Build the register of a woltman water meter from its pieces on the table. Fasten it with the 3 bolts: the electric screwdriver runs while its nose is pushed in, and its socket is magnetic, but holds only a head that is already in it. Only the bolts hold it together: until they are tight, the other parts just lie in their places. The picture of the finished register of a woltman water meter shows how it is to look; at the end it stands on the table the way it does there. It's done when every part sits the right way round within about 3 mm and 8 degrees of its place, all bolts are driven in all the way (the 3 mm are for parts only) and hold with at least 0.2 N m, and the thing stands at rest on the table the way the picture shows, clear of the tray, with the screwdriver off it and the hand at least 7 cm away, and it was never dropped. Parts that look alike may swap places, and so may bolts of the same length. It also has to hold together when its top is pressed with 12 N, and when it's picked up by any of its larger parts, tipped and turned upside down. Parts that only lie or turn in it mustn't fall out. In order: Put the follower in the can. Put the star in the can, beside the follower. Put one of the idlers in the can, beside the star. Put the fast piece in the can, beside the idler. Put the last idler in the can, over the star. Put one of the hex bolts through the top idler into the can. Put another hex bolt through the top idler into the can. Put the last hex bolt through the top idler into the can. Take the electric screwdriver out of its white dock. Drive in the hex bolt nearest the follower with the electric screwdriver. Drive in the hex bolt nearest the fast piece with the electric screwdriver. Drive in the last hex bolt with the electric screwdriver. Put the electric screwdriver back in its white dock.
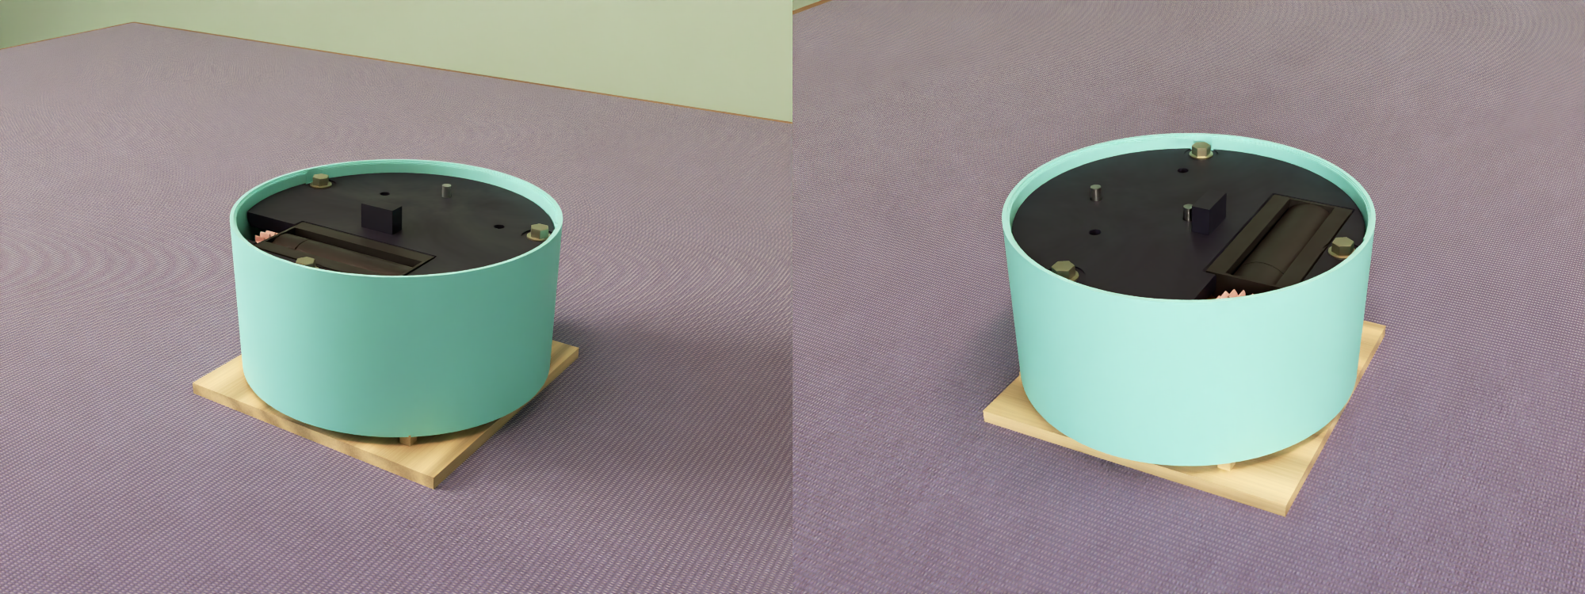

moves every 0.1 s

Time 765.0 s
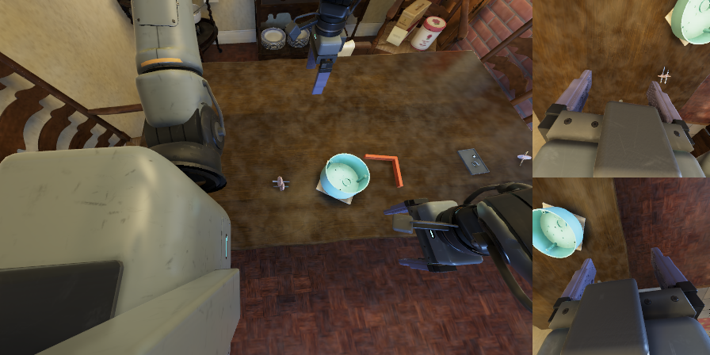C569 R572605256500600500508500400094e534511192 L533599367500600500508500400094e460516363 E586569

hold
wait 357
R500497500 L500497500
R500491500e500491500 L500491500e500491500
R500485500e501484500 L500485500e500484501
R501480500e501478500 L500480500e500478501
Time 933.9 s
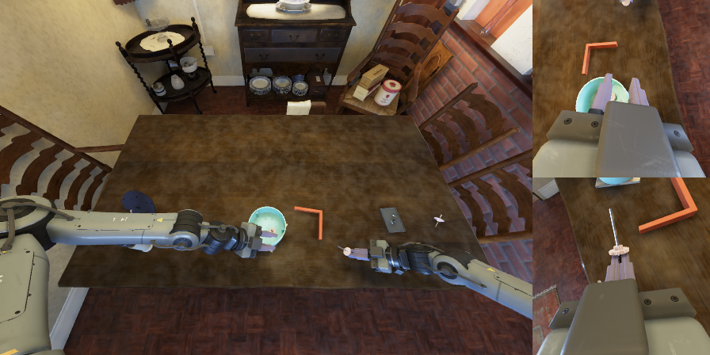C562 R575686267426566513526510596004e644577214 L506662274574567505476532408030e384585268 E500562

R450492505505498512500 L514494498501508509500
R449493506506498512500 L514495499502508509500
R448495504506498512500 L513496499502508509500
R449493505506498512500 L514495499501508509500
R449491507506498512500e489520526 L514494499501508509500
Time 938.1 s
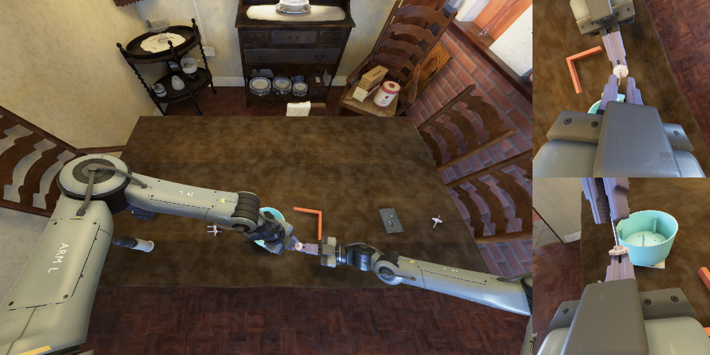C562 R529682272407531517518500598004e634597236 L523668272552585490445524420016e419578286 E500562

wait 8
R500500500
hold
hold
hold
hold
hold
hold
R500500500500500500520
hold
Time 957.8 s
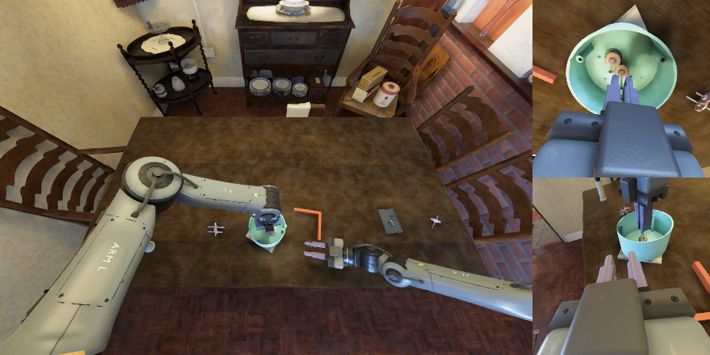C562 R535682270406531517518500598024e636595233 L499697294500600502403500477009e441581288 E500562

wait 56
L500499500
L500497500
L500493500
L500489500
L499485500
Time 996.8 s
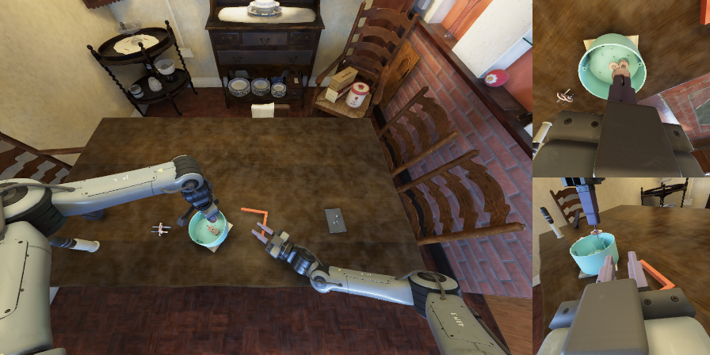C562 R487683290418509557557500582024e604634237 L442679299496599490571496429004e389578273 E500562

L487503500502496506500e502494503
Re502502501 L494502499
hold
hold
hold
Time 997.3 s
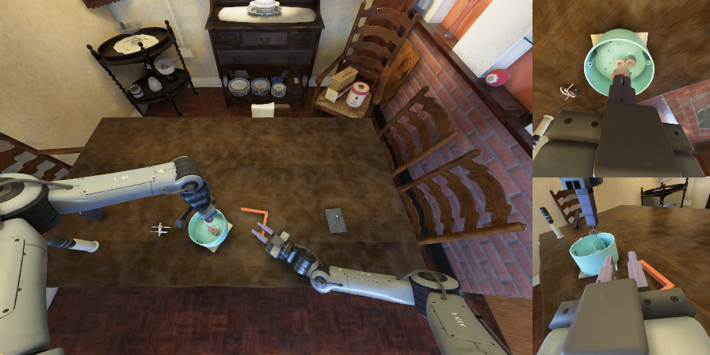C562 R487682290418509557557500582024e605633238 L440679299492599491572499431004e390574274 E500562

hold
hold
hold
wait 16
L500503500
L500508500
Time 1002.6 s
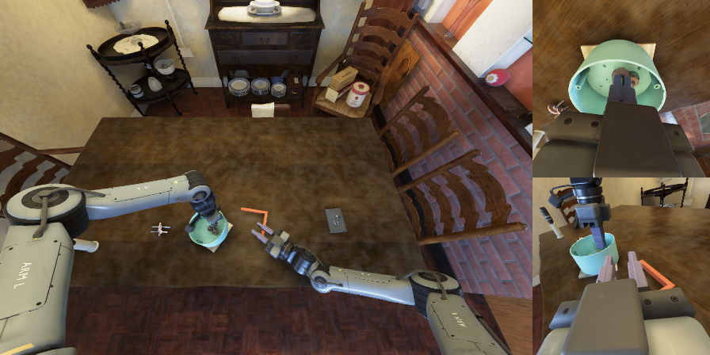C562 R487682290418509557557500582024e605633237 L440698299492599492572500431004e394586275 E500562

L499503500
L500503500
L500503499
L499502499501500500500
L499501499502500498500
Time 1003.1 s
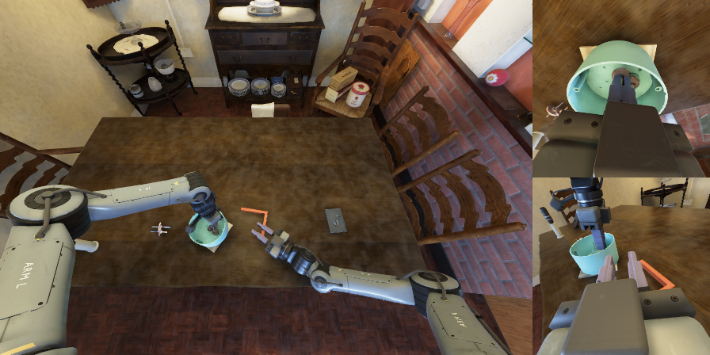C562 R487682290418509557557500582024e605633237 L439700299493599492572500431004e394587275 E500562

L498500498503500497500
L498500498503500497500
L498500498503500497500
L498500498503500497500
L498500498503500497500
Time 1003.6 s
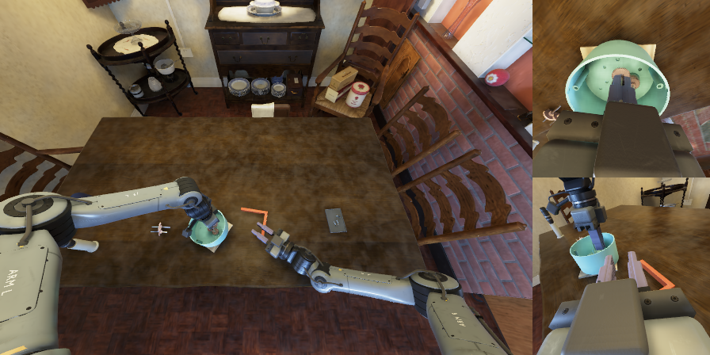C562 R487682290418509557557500582024e605633237 L438700298499600499573500431004e387587270 E500562

L498500499
hold
hold
hold
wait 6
L499500499500500500514
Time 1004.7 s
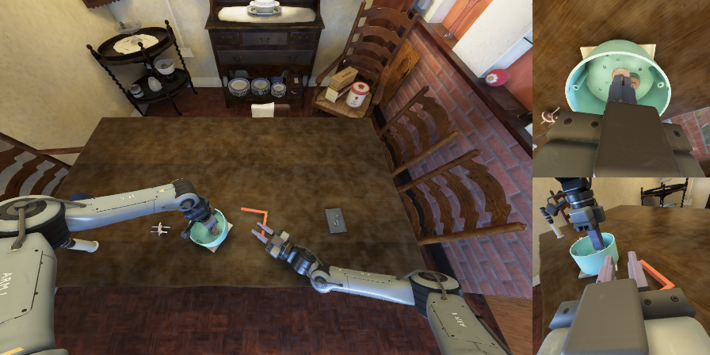C562 R487682290418509557557500582024e605633237 L438700298501600501572500431004e385587269 E500562

L499500499500500500507
hold
L500500500
hold
hold
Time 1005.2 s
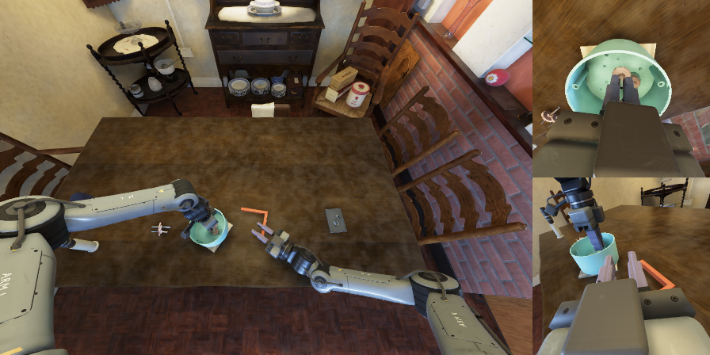C562 R487682290418509557557500582024e605633237 L438700298501600501572500431011e385587269 E500562

hold
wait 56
L500498500
L500494500
L500489500
L501484500
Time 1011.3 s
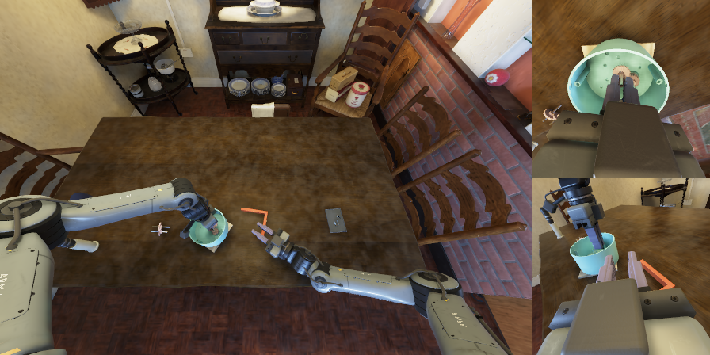C562 R487682290418509557557500582024e605633237 L438697298501600501572500431011e385585269 E500562

L500478501e496485500
L500471501500500500540
L497470500500501500540
R500500500 L493473498500502501540
L484479498500504501540
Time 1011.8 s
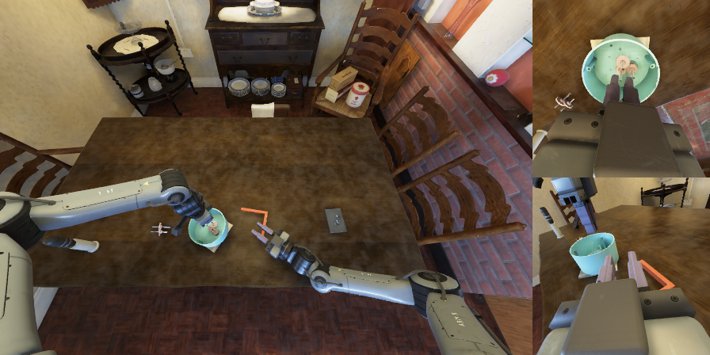C562 R487682290418509557557500582024e604633237 L437683298500600501571500430017e380577267 E500562

L475487499500507500540
L465498497499510500539
L457508496499513500500e479496477
L454514496500514500500
L453515496500514500500
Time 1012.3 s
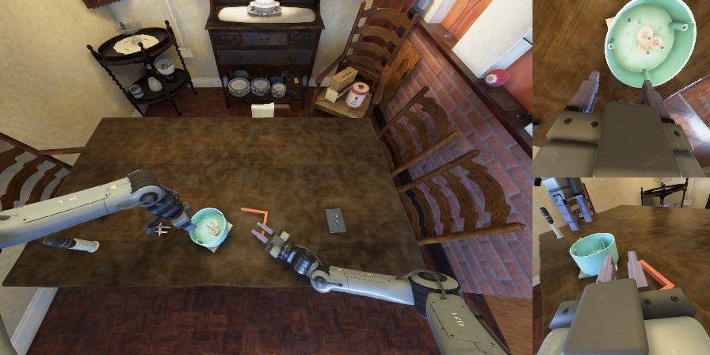C562 R487683290418509557557500582024e604633237 L417683296501600500556500417071e370575255 E500562

L453515496500514500500
L452515497500514500500
L452515497500514501500e489499482
L453514497501514501500
L452514497501514500500e491506482
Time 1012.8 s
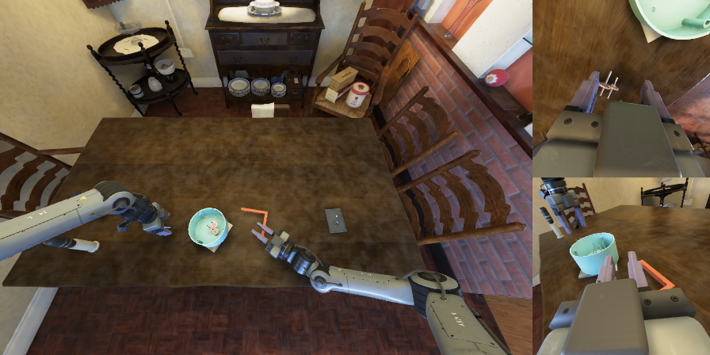C562 R487683290418509557557500582024e604633237 L390692295500600500531500405071e362575244 E500562

L452515496500514500500
L457514498500513500500
L463512499500511501500
L471509498500509501500
L480506498500506500500
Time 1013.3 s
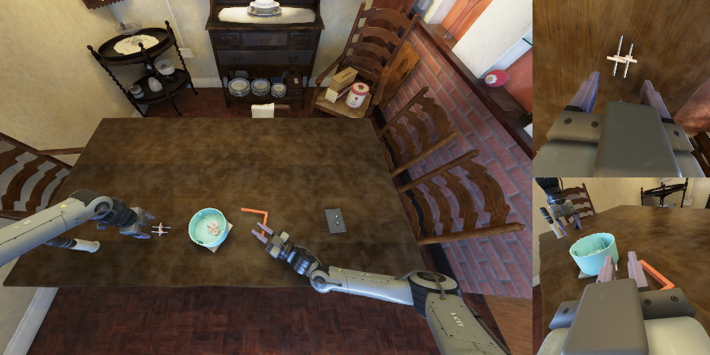C562 R487683290418509557557500582024e604633237 L368699293500600499509499400071e361579239 E500562

L489503500500503500500
L496501500
hold
L500500500
hold
hold
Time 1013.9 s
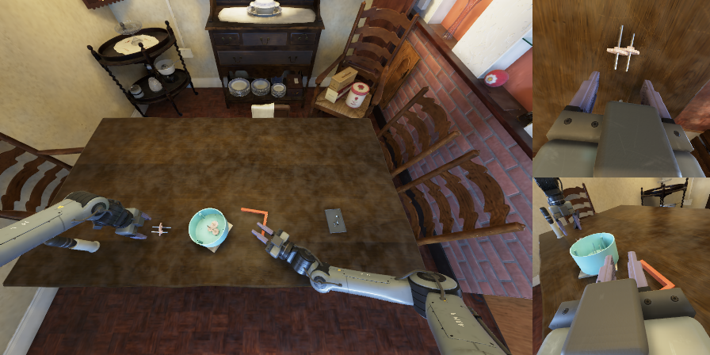C562 R487683290418509557557500582024e604633237 L365700293500600499506499400071e361579239 E500562

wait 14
L500500500500500500474
L500502500
L501505500
L503510501
L505515501501501500500
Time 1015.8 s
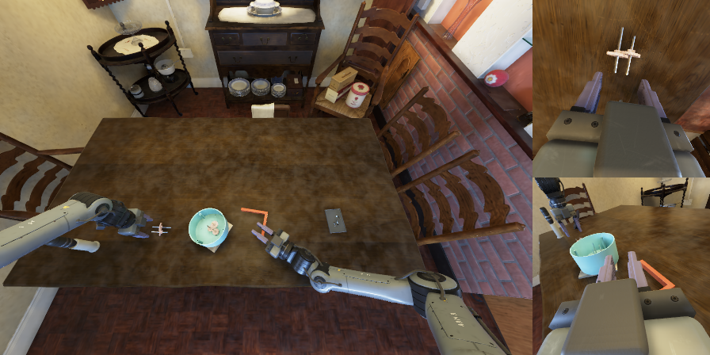C562 R487683290418509557557500582024e604633237 L366703293500600500506500400054e361580241 E500562

L506518501
L505519501
L504516502
L503513501
L501510500
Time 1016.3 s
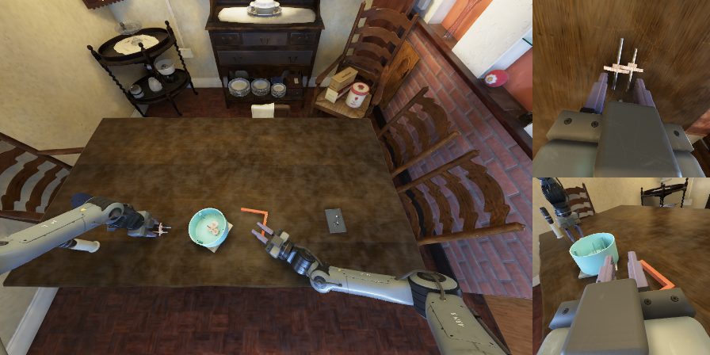C562 R487683290418509557557500582024e604633237 L368712294500600500505500400045e364585245 E500562

L500506500
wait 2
L500500500500500500460
L500500500500500500460
L500500500500500500460
hold
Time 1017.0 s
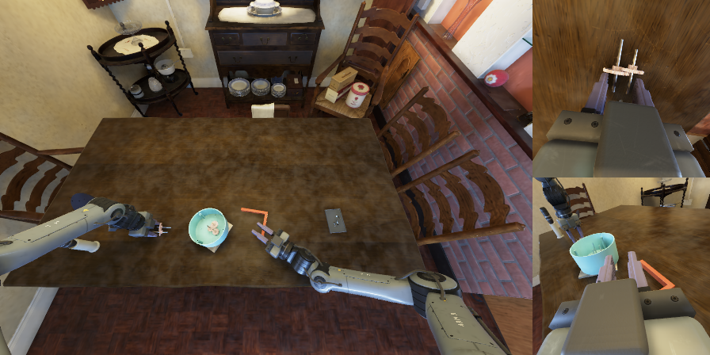C562 R487683290418509557557500582024e604633237 L368713294500600500505500400035e365586245 E500562

L500500500500500500460
L500500500500500500472
hold
hold
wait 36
R500498500 L500499500
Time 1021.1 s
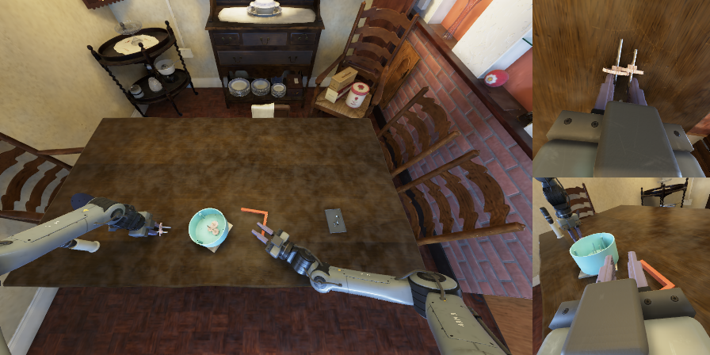C562 R487683290418509557557500582024e604633237 L368713293500600500505500400026e365586245 E500562

R500493500 L500496500
R500486501 L500491501
R500477500 L500484501
R500471500 L499478501
R500471500 L499472500
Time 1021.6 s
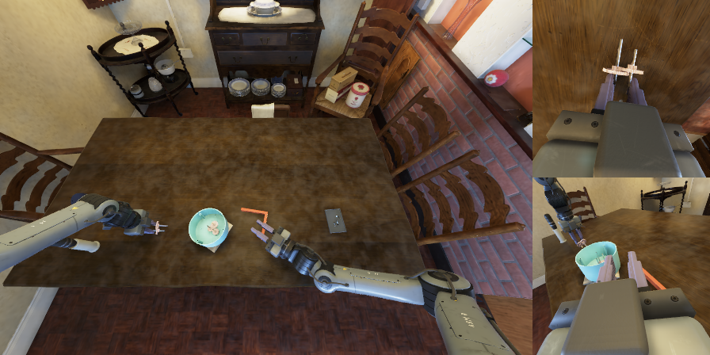C562 R487672290418509557557500582024e608630238 L368705294500600500505500400026e363583242 E500562

R500474500 L499467500
R500479500e507491505 L499461500e491481487
R500486500 L500459500
R500494500 L500463499
R500499499 L500471497
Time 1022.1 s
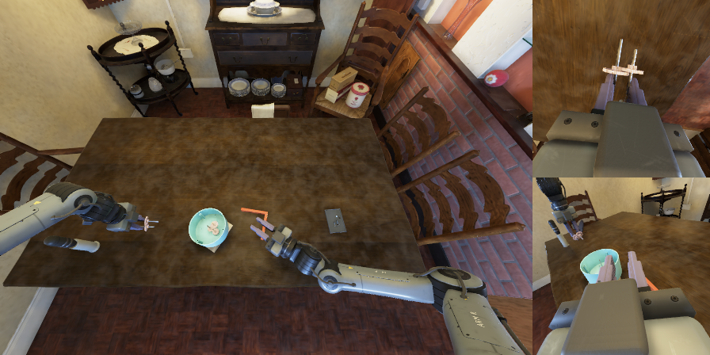C562 R487664290418509557557500582024e612626240 L368685293500600501505501400026e358574234 E500562

L500478499
L500486500
R500500500 L500494500
L500499500
hold
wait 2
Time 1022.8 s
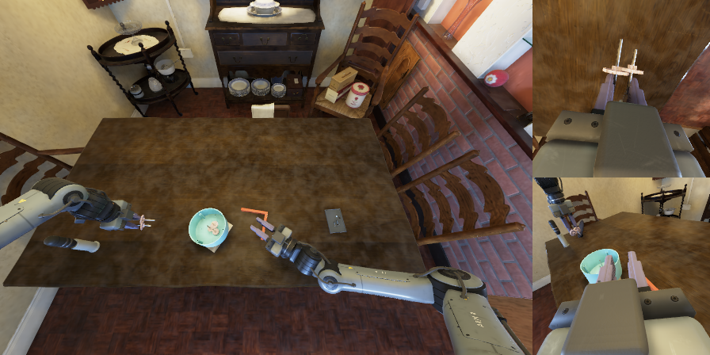C562 R487664290418509557557500582024e612626240 L368679293500600500505500400026e357572231 E500562

B500502500
B500507500
B500515500
B500524500
B499532500
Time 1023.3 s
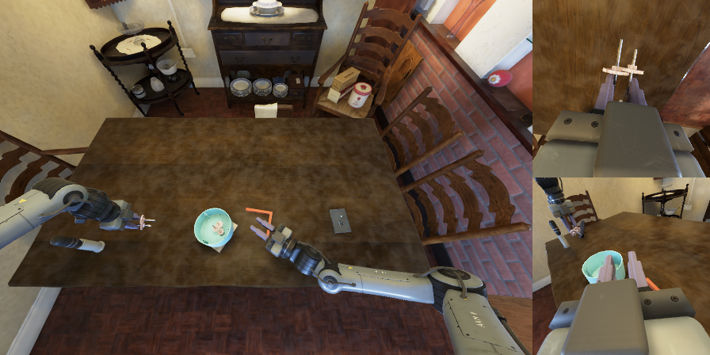C562 R488664290418509557557500582024e613626240 L368680293500600500505500400026e358572231 E500562

B499540500
B499547500
B499552500
B499557501
B499561501
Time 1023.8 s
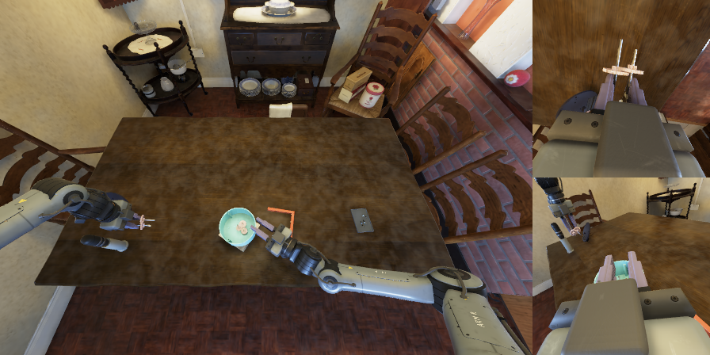C562 R487664290418509557557500582024e615626240 L368680293500600500505500400026e360572231 E500562

B499565500
B499567500
B499569500
B499569500
B499568500
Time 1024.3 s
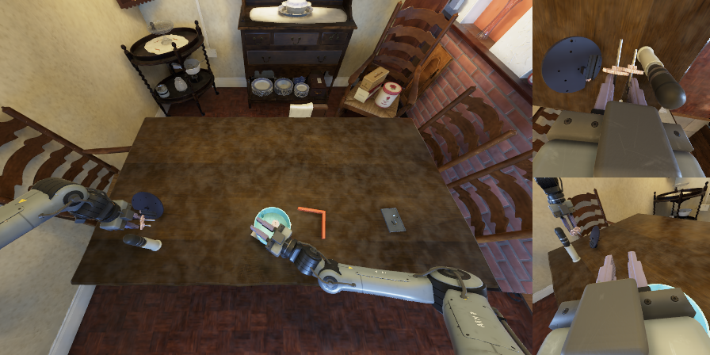C562 R487664290418509557557500582024e615626240 L368679293500600500505500400026e360572231 E500562

B499566501
B499562501
B500558500
B500554500
B499548500
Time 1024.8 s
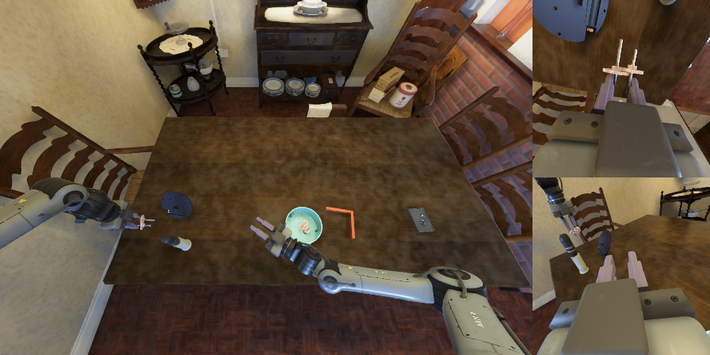C562 R487664290418509557557500582024e614626240 L368679293500600500505500400026e359572231 E500562

B499541500
B499534500
B500527500
B500518500
B500510500
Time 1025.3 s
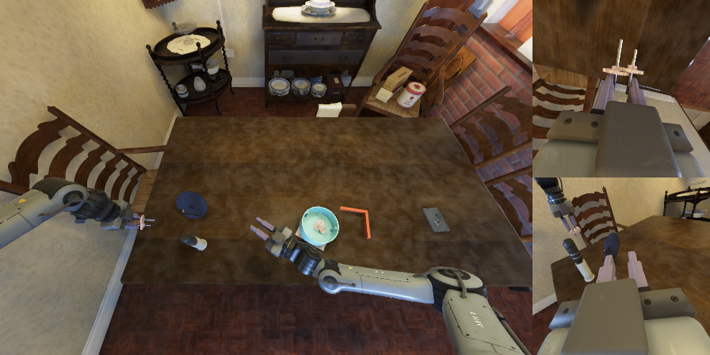C562 R487664290418509557557500582024e612626240 L368679293500600500505500400026e357572231 E500562

hold
hold
hold
hold
hold
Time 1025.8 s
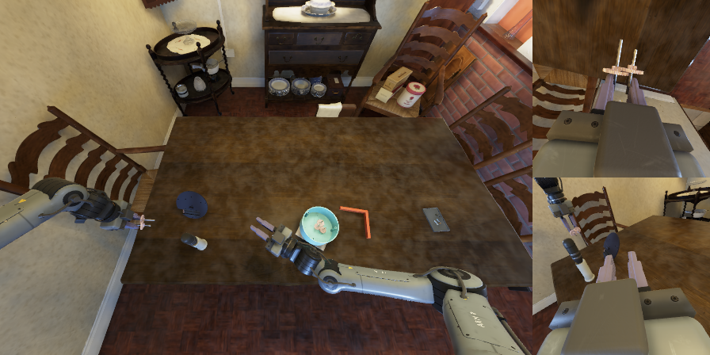C562 R487664290418509557557500582024e612626240 L368679293500600500505500400026e357572231 E500562

hold
hold
hold
hold
hold
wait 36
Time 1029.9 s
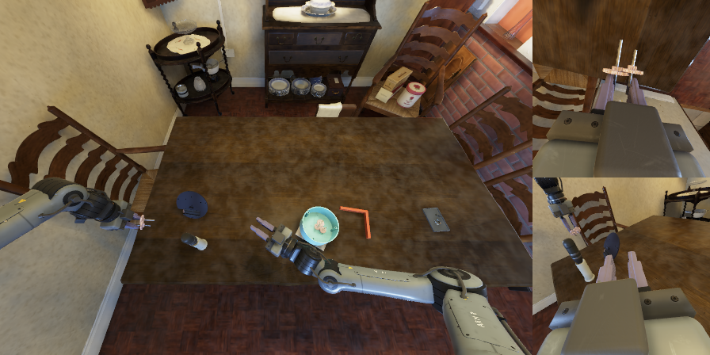C562 R487664290418509557557500582024e612626240 L368679293500600500505500400026e357572231 E500562

R501500500500500499506 L502500500
R502500502501499497500 L508499501500500498500
R505500503503498495500 L517498502501500496500
R509500505506496492500 L527497504501499494500
R512501507507494489500 L536496505501499492500
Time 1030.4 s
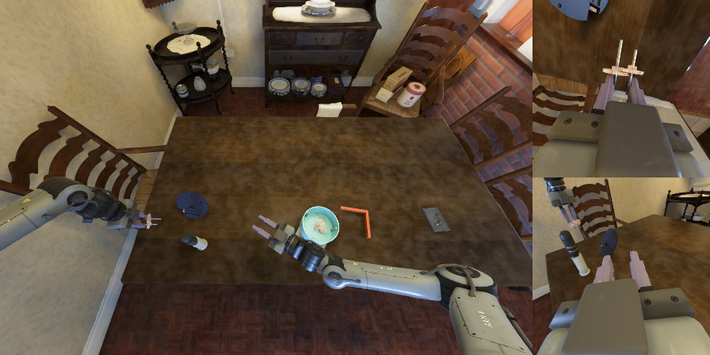C562 R490664292417514554552489584030e614623241 L377679294507600501506501400026e357572231 E500562

R514500510509493487500 L545495508502499490500
R515499511510492485500 L550495507502499489500
R516499510510491485500 L552495507501499488500
R517500511510491485500 L553494508502499488500e504500510
R517501510510490486500 L553494508502499488500
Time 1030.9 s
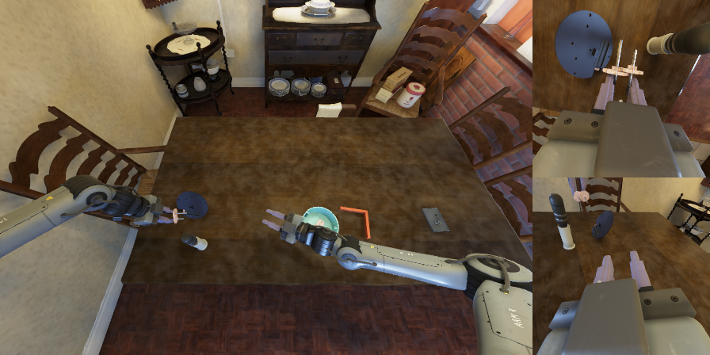C562 R499665298415528544531460586030e621612245 L405677299528596505509503400026e358574236 E500562

R517501510510490486500 L551494508502499488500
R517502510510489486500 L552495508501500488500
R516501509510488487500 L551495508501499488500
R516501510510488487500 L552495507502499488500e507505513
R516501509510488487500 L552495507502499488500
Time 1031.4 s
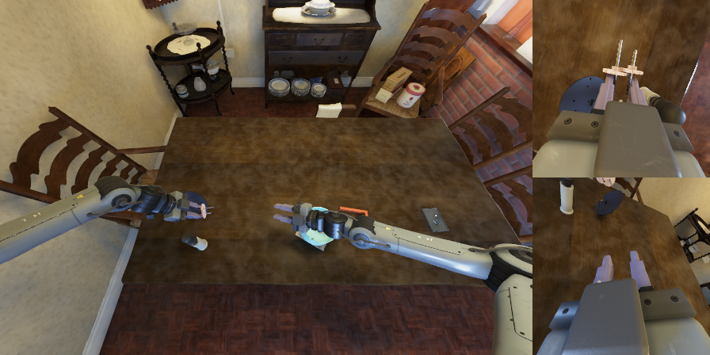C562 R508666303415543532500439580030e625600249 L434674303548587508511503401026e362577243 E500562

R517500510510487488500 L552496508502499488500
R517500509510486489500 L552498508501499488500
R517500509510486489500 L551501508501499488500e513513519
R517500510510486489500e501484509 L551504509502499488500
R517500509510486490500 L550506508502499488500
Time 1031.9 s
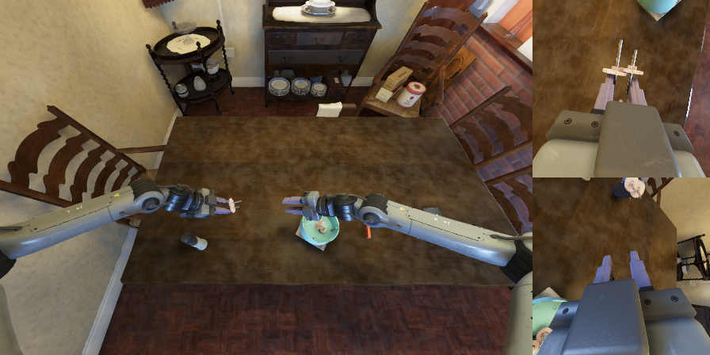C562 R518665308419555520467429562030e627590253 L463673308566574511513503401026e369583253 E500562

R517499510510485491500 L549508508502499488500
R517502509509484491500 L549510508501499489500
R518500511509484491500 L549509509501499489500
R518499511509484491500 L550508509502499488500
R517499510508484492500 L551508507502499488500e529526514
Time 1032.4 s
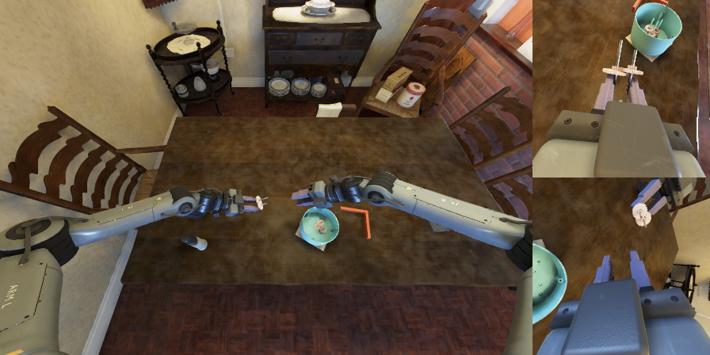C562 R527665314425566507440428534030e625583258 L492678312581557514515502401026e382597262 E500562

R516500509508483493500 L550509508501499489500
R516499510508483493500 L549509509501499489500
R517499509508483493500 L549509508501499489500
R517499509507482494500 L547509507501499489500
R516500508506484495500 L540507506501499490500
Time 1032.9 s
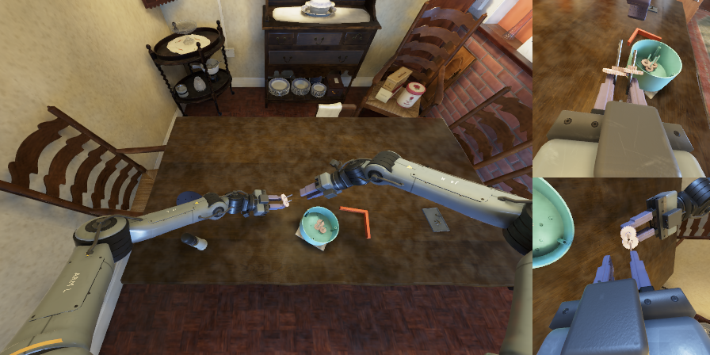C562 R537665319433574494426433501030e619576265 L519683317591538515516500401026e401613267 E500562

R512500507505488496500 L532506505501499492500
R509501505503491497500 L523505504501500495500e522511502
R506501503502494499500e494493506 L514503503501500497500
L506501502
hold
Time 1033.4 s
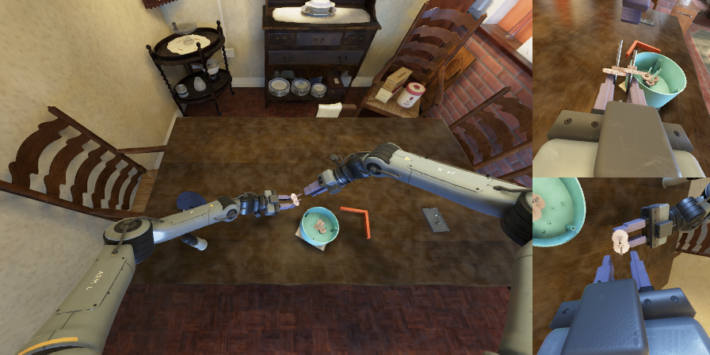C562 R540665321437577489424436488030e616572269 L528685318594531516517500401026e412619267 E500562

hold
hold
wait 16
R499501500500500499486
R496504500
R492509498499502500500
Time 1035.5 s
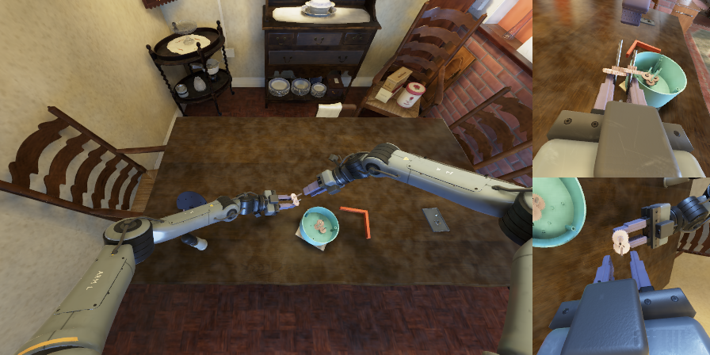C562 R540666321437577489424436488030e615572269 L528685318594531516517500401026e412619267 E500562

R489515497498503501500
R487516497497502501500
R488514498498502500500
R491510499
R494507499500501500500
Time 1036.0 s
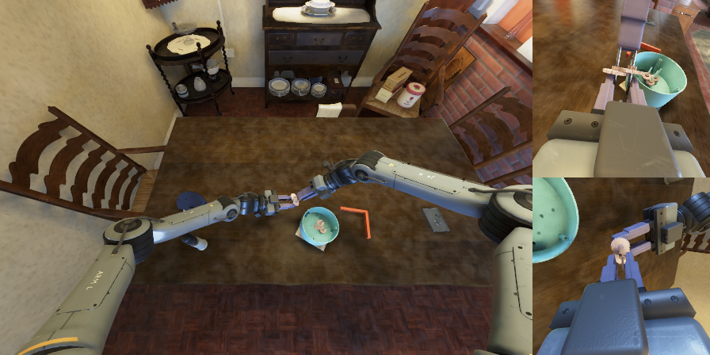C562 R534673319436576489424436494016e612578271 L528685318594531516517500401026e412619267 E500562

R497503500
hold
hold
R501500500500500500484
hold
hold
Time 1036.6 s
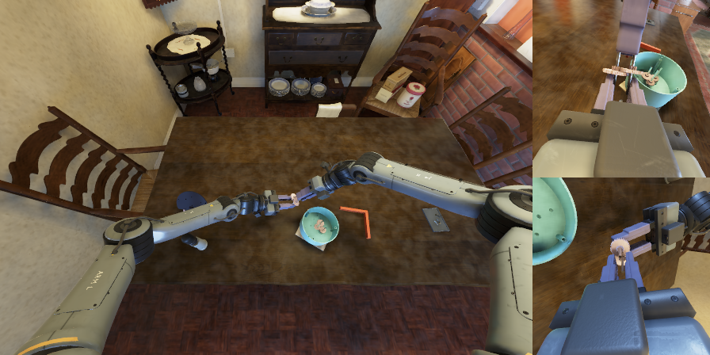C562 R533674319436576489424435494013e612578271 L528685318594531516517500401026e412619267 E500562

hold
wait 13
L500500500500500500520
hold
hold
hold
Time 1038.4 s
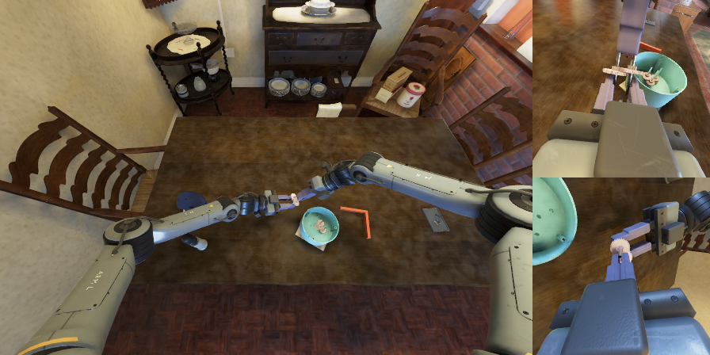C562 R533674319436576489424435494004e612578271 L528685318594531516517500401033e412619267 E500562

hold
hold
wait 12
R502499500 L497499499
R505498501 L494498499
R508496501499501499500 L492497499
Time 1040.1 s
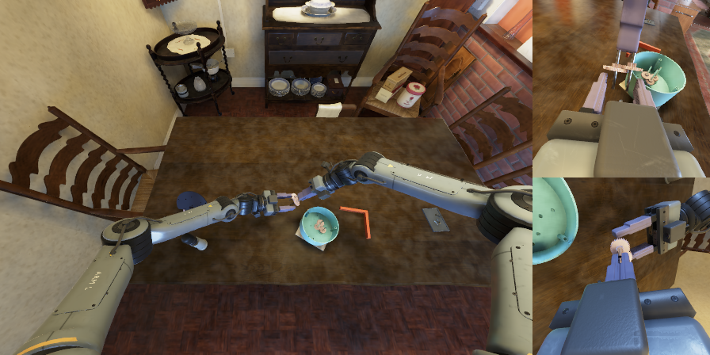C562 R534674319436576490424436494004e612578271 L527685318594531516517500401046e411619267 E500562

R512494502497503498500 L491497499
R514493501494508496500 L491497499
R515492499491514494500 L491497499
R514491496487520491500 L494498499
R513491495483525489500
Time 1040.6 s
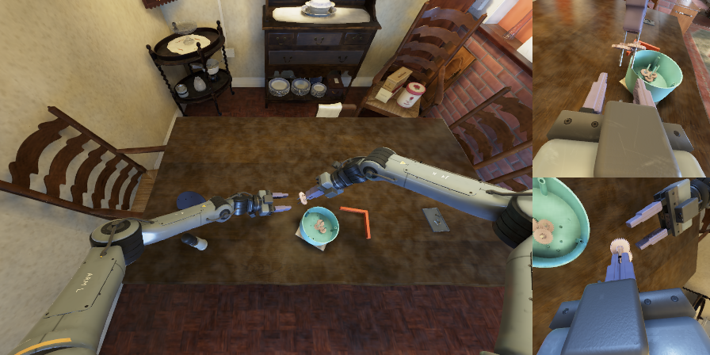C562 R541670319442581491419444520004e616575268 L522683317594531516517500401046e406618266 E500562

R512491495482528487500
R510490494483530487500e503490498 L500500500
R510491494484531487500 Le499500501
R511492494485532487500e502494499
R511495493486533487500
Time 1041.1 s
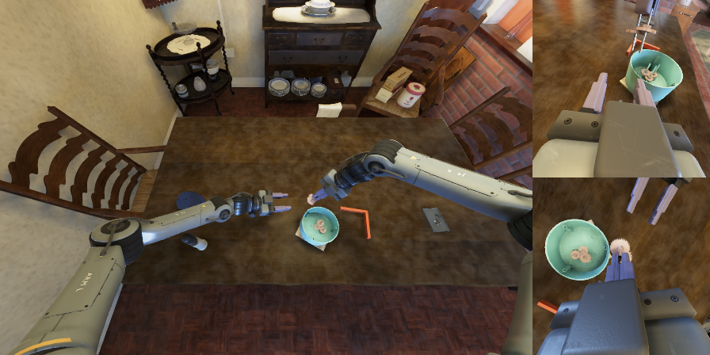C562 R548665316459591493439478576004e619571266 L522683317594531516517500401046e406617266 E500562

R511498494488534487500
R511506492489534488500
R510509493491535488500
R510512494492535488500e496503504
R510514494493536488500 Le498502501
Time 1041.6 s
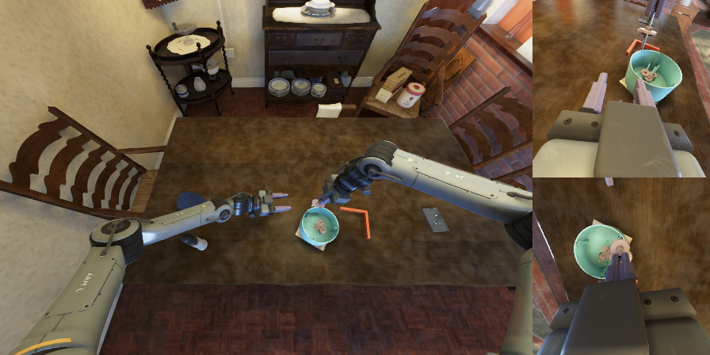C562 R554667312478597497498503600004e618571267 L522682317594531516517500401046e406617266 E500562

R511515494495536488500
R511515494497536489500
R510516493498533490500
R509513495499529492500
R507509498500522494500
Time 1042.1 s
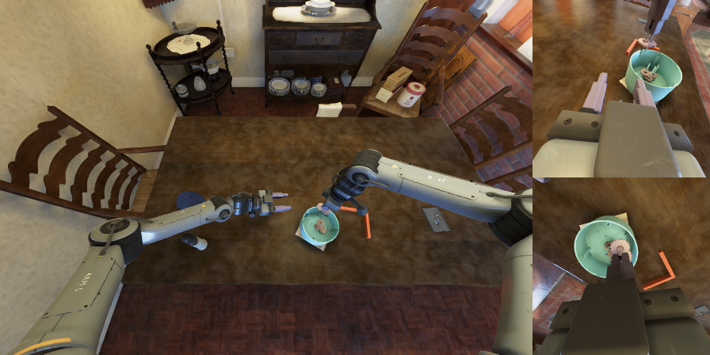C562 R559675309495600499555504583004e615576269 L522682317594531516517500401046e406617266 E500562

R505506498500515495500
R502503498500508497500
R500501499
hold
hold
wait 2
